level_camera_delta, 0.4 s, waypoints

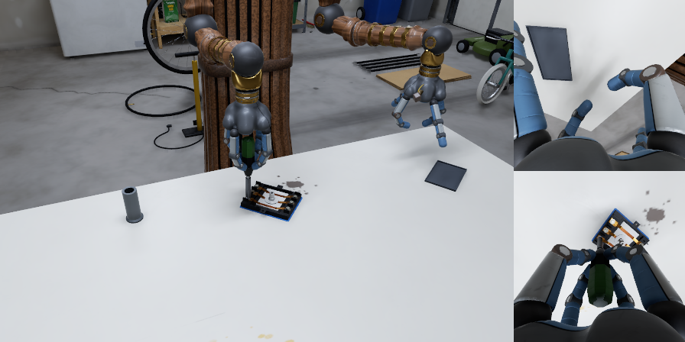R -20 599 944, 1 100 -4, 83 -3 -55, 26, tips 0 -23 177, 24 0 178, 0 24 178, -22 0 179. L 530 618 1197, 0 100 0, -98 0 -22, 46, tips 0 33 163, 146 0 158, 0 -33 163, -146 0 157. Base. Camera 745, 0 56 83, 100 -1 0

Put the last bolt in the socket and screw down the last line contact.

R500507501500500500485t499526484i464500477m499462474r537499474 L500500500500500500501t500500500i500500500m500500500r500500500 B500500500
